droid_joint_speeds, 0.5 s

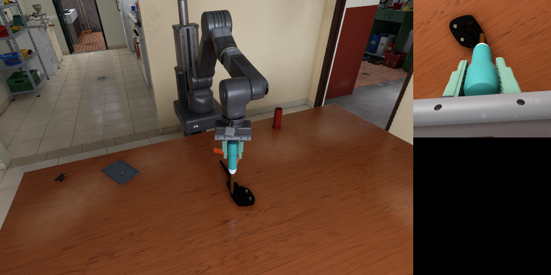R joints 3 52 49 1 79 22, 706 -96 203, -2 1 -100, -43 -90 0, 37. Torso joints 420. Base. Camera 1305 -375 703, -80 25 -55, 33 94 -4

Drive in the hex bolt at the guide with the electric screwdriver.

[-0.01, 0.00, 0.01, 0.00, -0.01, 0.01, 0.99, 0.000, 0.000, 0.000, 0.000]
